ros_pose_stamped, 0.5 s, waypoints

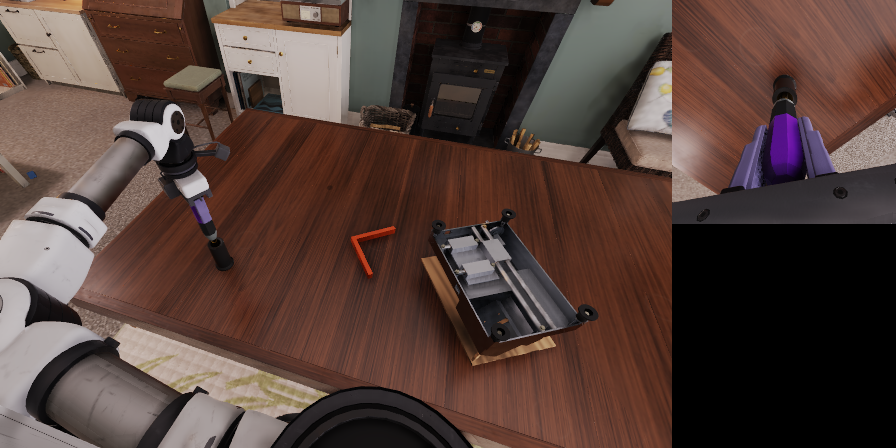R 622 447 197, 0 0 -100, -52 -86 0, 29. Base. Head 17 48. Camera 246 23 695, 64 19 -74, 29 -96 0
pose: {position: {x: 0.6216, y: 0.4470, z: 0.1973}, orientation: {x: -0.963, y: 0.269, z: -0.002, w: 0.001}}
gripper: {position: 0.0288}
base: {forward: 0.0000, left: 0.0000, turn_left: 0.000}
head: {pan: 0.290, tilt: 0.839}

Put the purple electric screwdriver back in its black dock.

pose: {position: {x: 0.6218, y: 0.4467, z: 0.1793}, orientation: {x: -0.963, y: 0.269, z: -0.002, w: 0.001}}
gripper: {position: 0.0170}
base: {forward: -0.0001, left: -0.0002, turn_left: 0.000}
head: {pan: 0.288, tilt: 0.839}
